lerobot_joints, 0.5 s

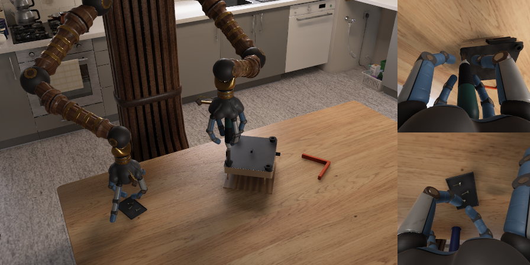R joints 62 64 -111 92 62 -72 171, 623 -356 817, -1 0 -100, -66 -75 0, 15, tips 0 -17 163, 144 0 159, 0 18 163, -146 0 158. L joints 21 51 -66 90 46 -110 51, 701 46 1017, 1 4 -100, -100 2 -1, 59, tips 0 39 179, 40 0 179, -1 -39 178, -39 0 179. Torso joints 487. Base. Camera 1850 -609 1832, -78 36 -51, 44 90 -4
{"right_j1.pos": 62.2, "right_j2.pos": 63.6, "right_j3.pos": -111.4, "right_j4.pos": 91.7, "right_j5.pos": 61.6, "right_j6.pos": -71.5, "right_j7.pos": 170.8, "right_grip.pos": 8, "right_thumb_x.pos": 0.0, "right_thumb_y.pos": -17.5, "right_thumb_z.pos": 162.7, "right_index_x.pos": 144.4, "right_index_y.pos": -0.3, "right_index_z.pos": 159.1, "right_middle_x.pos": 0.4, "right_middle_y.pos": 17.6, "right_middle_z.pos": 162.5, "right_ring_x.pos": -145.9, "right_ring_y.pos": 0.0, "right_ring_z.pos": 157.6, "left_j1.pos": 21.5, "left_j2.pos": 50.9, "left_j3.pos": -65.5, "left_j4.pos": 90.1, "left_j5.pos": 46.4, "left_j6.pos": -110.1, "left_j7.pos": 51.1, "left_grip.pos": 30, "left_thumb_x.pos": 0.0, "left_thumb_y.pos": 39.3, "left_thumb_z.pos": 178.6, "left_index_x.pos": 39.8, "left_index_y.pos": 0.2, "left_index_z.pos": 178.6, "left_middle_x.pos": -0.5, "left_middle_y.pos": -39.4, "left_middle_z.pos": 178.5, "left_ring_x.pos": -39.3, "left_ring_y.pos": 0.4, "left_ring_z.pos": 178.8, "t1.pos": 486.7, "forward.pos": 0.0, "left.pos": 0.0, "turn_left.pos": 0.0}

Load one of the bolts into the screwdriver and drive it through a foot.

{"right_j1.pos": 62.2, "right_j2.pos": 63.6, "right_j3.pos": -111.4, "right_j4.pos": 91.7, "right_j5.pos": 61.6, "right_j6.pos": -71.6, "right_j7.pos": 170.8, "right_grip.pos": 8, "right_thumb_x.pos": 0.0, "right_thumb_y.pos": -17.7, "right_thumb_z.pos": 162.2, "right_index_x.pos": 145.5, "right_index_y.pos": -0.3, "right_index_z.pos": 158.2, "right_middle_x.pos": 0.4, "right_middle_y.pos": 17.7, "right_middle_z.pos": 162.5, "right_ring_x.pos": -145.9, "right_ring_y.pos": 0.0, "right_ring_z.pos": 157.7, "left_j1.pos": 22.0, "left_j2.pos": 51.1, "left_j3.pos": -66.3, "left_j4.pos": 90.1, "left_j5.pos": 46.9, "left_j6.pos": -109.5, "left_j7.pos": 51.2, "left_grip.pos": 27, "left_thumb_x.pos": 0.0, "left_thumb_y.pos": 35.3, "left_thumb_z.pos": 178.6, "left_index_x.pos": 35.8, "left_index_y.pos": 0.2, "left_index_z.pos": 178.6, "left_middle_x.pos": 0.5, "left_middle_y.pos": -35.4, "left_middle_z.pos": 178.5, "left_ring_x.pos": -34.3, "left_ring_y.pos": 0.4, "left_ring_z.pos": 178.8, "t1.pos": 486.3, "forward.pos": 0.1, "left.pos": -0.1, "turn_left.pos": 0.0}
